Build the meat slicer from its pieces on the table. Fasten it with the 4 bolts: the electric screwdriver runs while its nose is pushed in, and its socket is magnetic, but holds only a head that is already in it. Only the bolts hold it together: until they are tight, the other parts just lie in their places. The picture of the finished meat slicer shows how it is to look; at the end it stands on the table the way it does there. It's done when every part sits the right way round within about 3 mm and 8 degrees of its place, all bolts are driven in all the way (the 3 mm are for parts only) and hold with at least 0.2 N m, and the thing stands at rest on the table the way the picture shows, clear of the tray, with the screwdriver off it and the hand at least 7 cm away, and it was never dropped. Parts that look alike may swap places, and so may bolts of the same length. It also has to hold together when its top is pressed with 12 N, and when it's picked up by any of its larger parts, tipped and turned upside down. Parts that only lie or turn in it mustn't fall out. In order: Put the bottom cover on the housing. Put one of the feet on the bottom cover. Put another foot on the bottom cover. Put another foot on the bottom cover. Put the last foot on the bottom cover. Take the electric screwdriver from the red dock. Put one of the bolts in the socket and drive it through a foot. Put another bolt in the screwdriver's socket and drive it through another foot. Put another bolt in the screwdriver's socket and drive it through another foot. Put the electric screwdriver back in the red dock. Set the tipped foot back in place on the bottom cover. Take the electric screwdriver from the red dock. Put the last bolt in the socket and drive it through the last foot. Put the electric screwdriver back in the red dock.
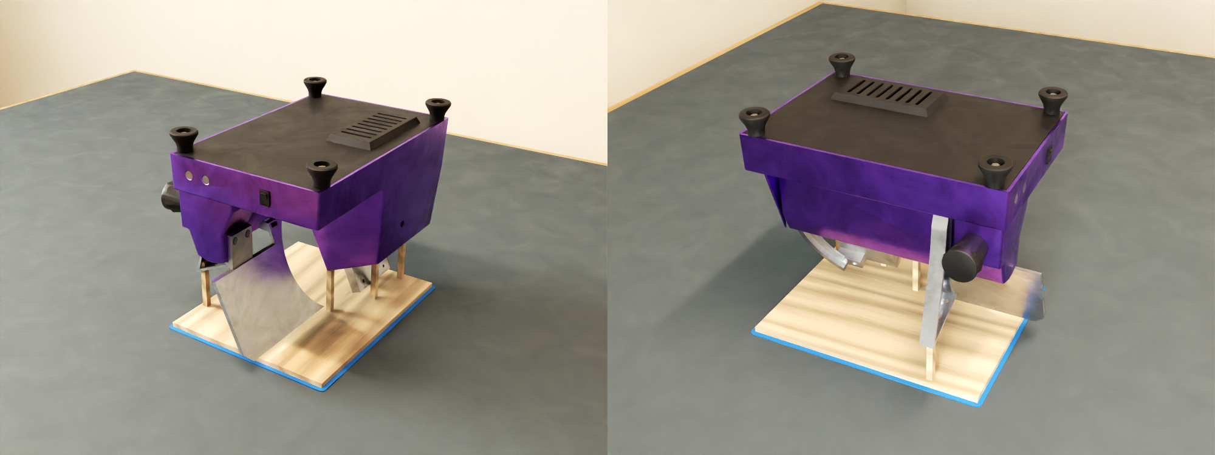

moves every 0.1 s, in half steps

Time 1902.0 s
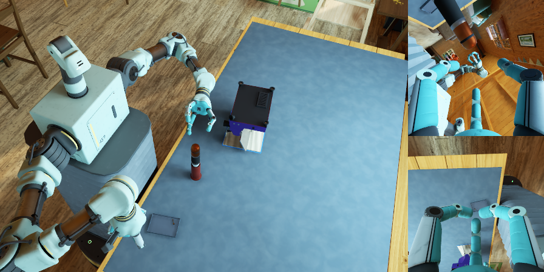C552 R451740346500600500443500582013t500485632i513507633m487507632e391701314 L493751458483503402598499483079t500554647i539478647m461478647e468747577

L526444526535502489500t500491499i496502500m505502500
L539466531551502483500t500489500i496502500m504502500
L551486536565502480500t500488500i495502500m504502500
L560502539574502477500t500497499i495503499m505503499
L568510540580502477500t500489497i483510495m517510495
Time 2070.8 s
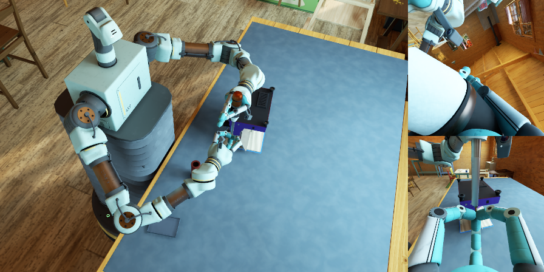C552 R529762453547512588574550454000t500491631i507504631m493504630e439767371 L519718436454499411589501454021t500485643i515486656m483490656e529741553

Lt501470473m507519493
Lt501471473i495516497m503517494
Lt501474475m502516494
Lt501473475
Lt501474476m498513497
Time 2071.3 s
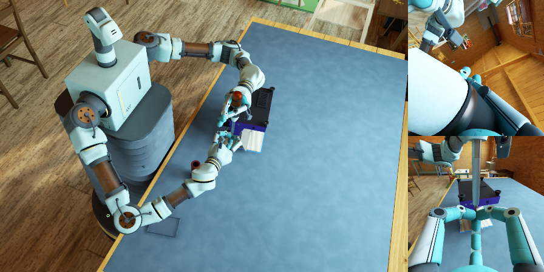C552 R529762453547511588574550454000t500491631i507504631m493504630e439767371 L519718436454499411589501454014t500482642i514486656m493497650e529741553

Lt501473475m496512498
Lt501471473i496516497m495511499
Lt501470473m494511500
Lt501471473m494511500
Lt501472474i498515497m494511500
Lt501471473m495511500
Lt501471473i498515497
Lt501470472
Lt501472473m499513498
Lt501473474m499513498
Lt501474475
Lt501475476i500513498m498513499
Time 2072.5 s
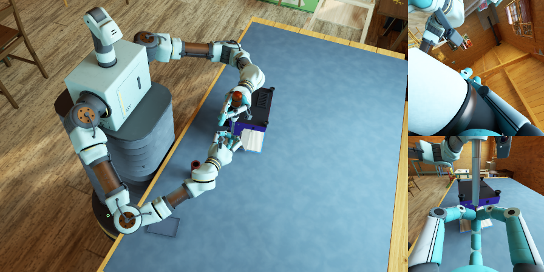C552 R529762453547511588574550454000t500491631i507504631m493504630e439767371 L519718436454499411589501454019t500478639i510489654m486493655e529741553

Lt501475476i501513498m498512499
Lt501475476m498512499
Lt501475477i501514498m502515497
Lt501475477i500514498m504517497
R496494502 Lt501473475
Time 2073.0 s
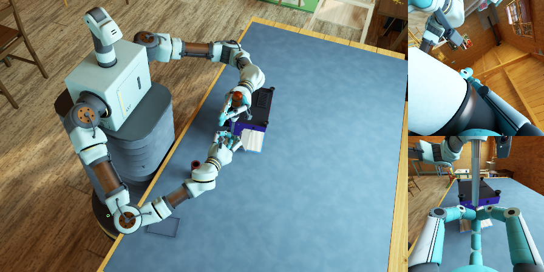C552 R529762453547511588574550454000t500491631i507504631m493504630e439767371 L519718436454499411589501454020t500484643i511490654m479488657e529741553

R496490502 Lt501471474m505518496
R494490505 Lt501471474i500512499
R494492505 Lt501472474
R494492505t500502499i497498498m503498498 Lt501473475i501511499
R494494501t500503499i496497497m504498498 Lt501475477i501511499m500515497
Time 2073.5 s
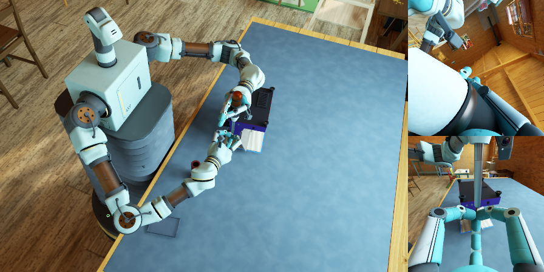C552 R528761454547512588574550454000t500491631i506504631m493504631e439766371 L519718436454499411589501454020t500481641i513488656m485491656e529740553

R496494496i495497497 Lt501473475
R499494494t500504498i495497496m506497497 Lt501471474m500515497
R504496496i494496496 Lt501471473m499515497
R508496499m506496496 Lt501473475i499513498m499515497
R506496503e512496503 Lt501474476m498515498
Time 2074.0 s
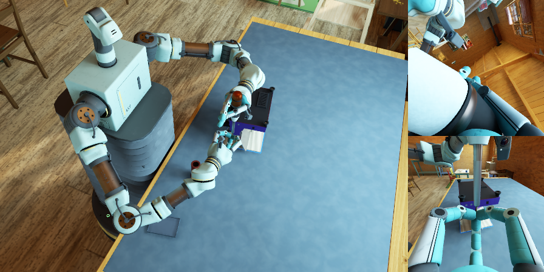C552 R529761453547512588574550454000t500492632i506504632m493504631e439766371 L519718436454499411589500454021t500479640i515487656m487493655e529740553

R503496508t500502498i497498497m503498498 Lt501474476i498513498
R495496510 Lt501473475
R491496509t500502499 Lt501471473
R488496505 Lt501470473i498513498m499516497
R488496501t500503499m504498498 Lt501472474i497513498
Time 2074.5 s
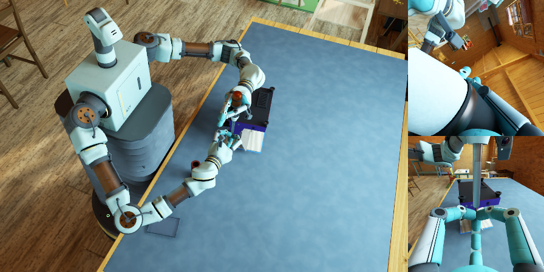C552 R529761454547511588574550454000t500492631i506504632m493504631e439766370 L519718436454500411589501454022t500479640i514487656m485492655e529740553

R490496499t500503498i496497497m505497497 Lt501474476
R494496497t500504498i495496496 Lt501473475
R500496496m506497496 Lt501471473i498514498m499515498
R502496500t500503498i496497497m504498498 Lt501470473
Rt500502498 Lt501471473m500515497
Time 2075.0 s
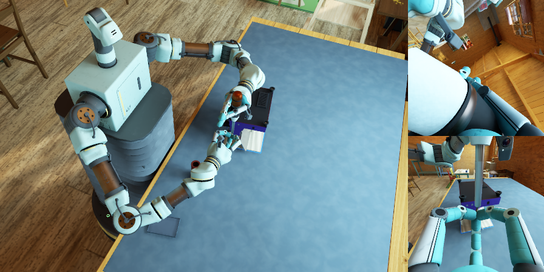C552 R528761454547511588574550454000t500492632i506504632m493504632e439766370 L519718436454499411589500454024t500480640i514486656m482491656e529740553

R500494504 Lt501473475m501515497
R498494502 Lt501474475m501516497
Lt501472474m501515497
Rt500503498 Lt501470472i497515497
Lt501473474
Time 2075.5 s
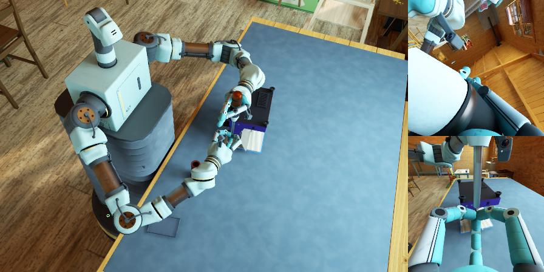C552 R528761454547511588574550454000t500492632i506504632m493504632e439765370 L519718436454500411589501454022t500480640i514486656m484492656e529740553

Lt501473474i497515497m501515497
Lt501473474i498515497
Lt501475476
Lt501475476
Lt501475477i499514498
Lt501475477i500514498
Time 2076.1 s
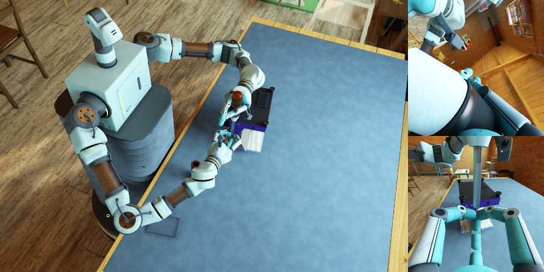C552 R528761454547511588574550454000t500492632i506504632m493504632e439765370 L519718436455499411589501455016t500483643i510489654m485492655e529740553

Lt501473475i500514498
Lt501470474i501513498
Lt501471474
Ri497497498 Lt501471473
Lt501470473i502512499
Lt501473474m500514498
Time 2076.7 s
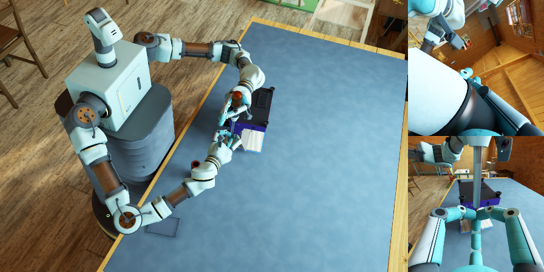C552 R528761454547511588574550454000t500492632i506504632m493504632e439765370 L519718436455499411589501455018t500481641i511489654m485492655e529740553

Lt501473474
Lt501471473i500513499
Lt501475476i500513499m501515497
Lt501475476i501513499m501515497
Lt501474476m502515497
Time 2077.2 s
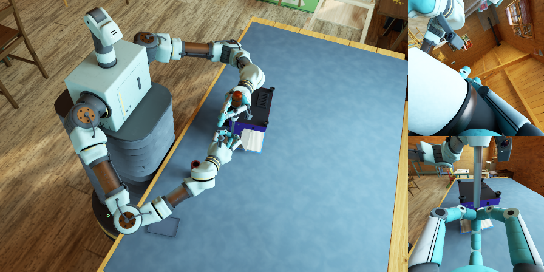C552 R528761454547511588574550454000t500492632i506504632m493504632e439765370 L519718436455499411589501455024t500479639i515486656m483491656e529740553

R498498500 Lt501475476i498515497m503516497
R498500500 Lt501473475i497515497
R498506500 Lt501471473i499514498
R498510500t500504497 Lt501474475i499514498m503516497
R496516500 Lt501473475
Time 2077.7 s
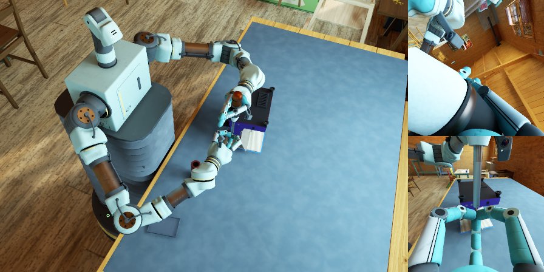C552 R528761454547511588574550454000t500492632i506504632m493504632e439766370 L519718436455499411589501454025t500479639i514487656m481490657e529741553

R496522500 Lt501475477
R496524500 Lt501474476m505517496
R498524500t500503499i496498497m504498498 Lt501471474
R498518500t500502499i496498497 Lt501471474m505517496
R498496502 L496498500500500500500t501471473m505517495
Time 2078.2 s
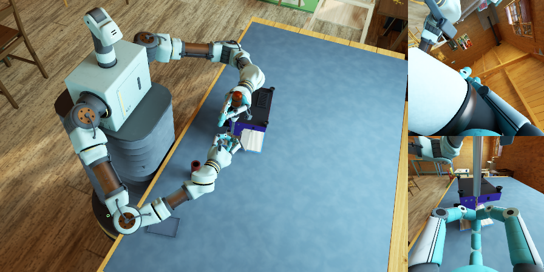C552 R528766453547511588574550454000t500493632i506503632m494504631e438769372 L519718436454499411589501454020t500481641i513488655m484491656e529741553

Lt501473475
Lt501474476
R496496500 Lt501474476
Lt501471473
Lt501470473m499514498
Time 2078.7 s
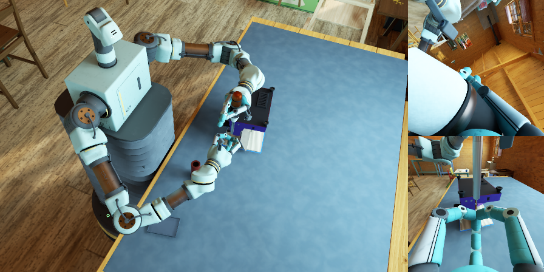C552 R528765453547512588574550454000t500493632i506503632m494504632e438768371 L519718436454498411589501454016t500483642i513488655m489494654e528741553

Lt501471473m498513498
L498496502t501473475
Lt501475476
R498502500 Lt501473475m500515497
R498510498 Lt501471473
